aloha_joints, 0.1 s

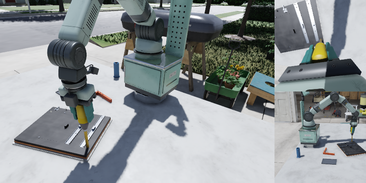R joints -5 48 9 89 -10 51 -4, 510 64 166, -12 -5 -99, -38 92 0, 40. Camera 778 489 527, -70 -53 -48, -61 79 3
[-0.091, 0.841, 0.156, 1.551, -0.181, 0.886, -0.067, 0.42]

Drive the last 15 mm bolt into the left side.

[-0.091, 0.843, 0.154, 1.558, -0.183, 0.875, -0.065, 0.32]
